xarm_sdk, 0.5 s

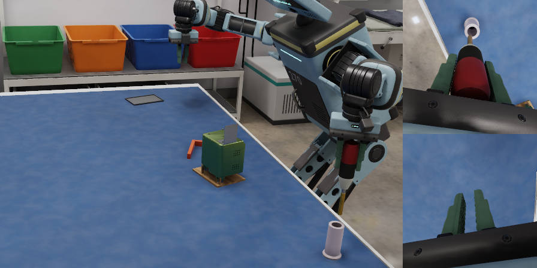R 499 -299 241, 0 -1 -100, -100 0 0, 14. L 381 763 255, 0 0 -100, 86 -51 0, 37. Base. Camera 1116 1819 807, -30 -88 -37, -95 30 5
right.set_servo_cartesian([499.3, -299.2, 240.8, -179.8, -0.4, -90.3])
right.set_gripper_position(111)
left.set_servo_cartesian([381.4, 762.6, 255.2, 179.9, -0.1, 59.6])
left.set_gripper_position(289)
base.move(0.0, 0.0, 0.0)

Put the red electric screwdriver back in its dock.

right.set_servo_cartesian([499.2, -299.4, 240.8, -179.8, -0.4, -90.3])
left.set_servo_cartesian([388.8, 767.1, 228.7, 179.9, -0.1, 59.6])
left.set_gripper_position(3)
